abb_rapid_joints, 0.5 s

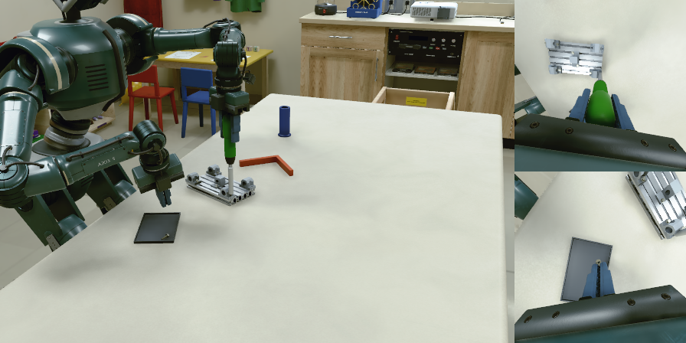R joints 37 50 -47 116 79 -89 94, 372 -169 69, -9 35 -93, 68 71 20, 3. L joints 96 10 -91 79 96 -91 -51, 481 -8 201, -1 0 -100, 87 -50 -1, 36. Torso joints 355. Base. Camera 1052 -1245 682, -34 85 -39, 93 37 -1
T_ROB_R: MoveAbsJ [37.5,50.3,-46.5,115.9,78.6,-88.9,93.9], vmax, fine, tool0;
T_ROB_R: g_MoveTo 2.8;
T_ROB_L: MoveAbsJ [95.8,10.3,-91.0,79.2,96.1,-91.0,-50.8], vmax, fine, tool0;
T_ROB_L: g_MoveTo 36.2;
Set_torso [354.7];
Set_base [0.0,0.0,0.0];

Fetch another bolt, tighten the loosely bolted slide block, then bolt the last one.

T_ROB_R: MoveAbsJ [31.3,46.8,-42.5,115.5,80.6,-78.6,108.8], vmax, fine, tool0;
T_ROB_R: g_MoveTo 0.0;
T_ROB_L: MoveAbsJ [95.4,10.3,-91.2,79.2,95.9,-90.7,-50.9], vmax, fine, tool0;
T_ROB_L: g_MoveTo 26.2;
